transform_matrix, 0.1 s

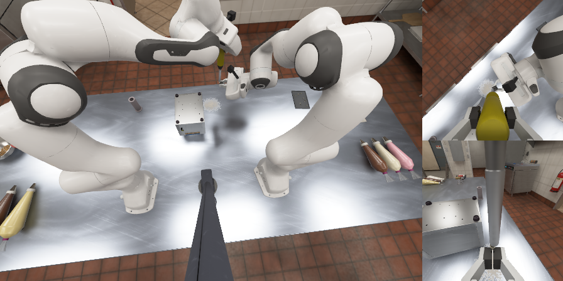R 522 -133 203, 24 93 -27, 97 -25 0, 2. L 527 -121 417, 33 -33 -88, -71 -70 0, 32. Camera -102 -6 889, 39 -4 -92, -11 -99 0
right matrix: 0.065 0.968 0.242 0.522 0.258 -0.251 0.933 -0.133 0.964 0.002 -0.266 0.203; gripper: 0.002
left matrix: 0.622 -0.710 0.330 0.527 -0.628 -0.704 -0.333 -0.121 0.469 0.000 -0.883 0.417; gripper: 0.032

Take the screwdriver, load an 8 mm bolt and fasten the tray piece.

right matrix: 0.065 0.968 0.243 0.524 0.259 -0.252 0.933 -0.132 0.964 0.003 -0.267 0.206; gripper: 0.000
left matrix: 0.622 -0.710 0.330 0.527 -0.628 -0.704 -0.333 -0.121 0.469 0.000 -0.883 0.418; gripper: 0.000
